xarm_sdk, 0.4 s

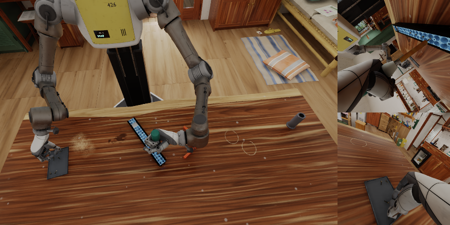R 577 -352 38, 2 15 -99, 72 -69 -8, 0, tips 18 40 122, 19 62 124, 7 47 80, -11 44 72. L 677 118 192, 58 -82 -4, 82 58 4, 0, tips 22 -63 116, 21 -40 74, 6 -39 73, -10 -36 67. Base. Camera 954 203 869, -56 4 -83, 11 99 -2
right.set_servo_cartesian([577.0, -351.9, 37.8, -175.1, -7.1, 45.7])
right.set_gripper_position(0)
right.move_thumb(17.9, 39.5, 122.1)
right.move_index(18.9, 61.7, 123.5)
right.move_middle(7.0, 46.9, 80.1)
right.move_ring(-11.0, 43.5, 71.6)
left.set_servo_cartesian([677.0, 118.1, 192.0, 134.3, 87.1, 79.5])
left.set_gripper_position(0)
left.move_thumb(22.3, -63.3, 115.8)
left.move_index(21.4, -40.0, 73.6)
left.move_middle(6.3, -39.1, 73.1)
left.move_ring(-10.1, -36.0, 66.6)
base.move(0.0, 0.0, 0.0)

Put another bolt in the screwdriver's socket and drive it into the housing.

right.set_servo_cartesian([578.0, -355.4, 35.4, -175.2, -4.9, 44.5])
right.move_thumb(18.0, 39.4, 122.1)
right.move_index(18.8, 61.5, 123.6)
right.move_middle(6.3, 46.8, 79.9)
right.move_ring(-11.1, 43.7, 71.0)
left.set_servo_cartesian([676.8, 118.1, 192.5, 138.6, 86.8, 83.8])
left.move_thumb(23.5, -71.1, 110.9)
left.move_index(22.4, -46.9, 60.7)
left.move_middle(5.4, -50.1, 64.1)
left.move_ring(-11.0, -44.9, 58.6)
base.move(0.1, -0.1, 0.0)
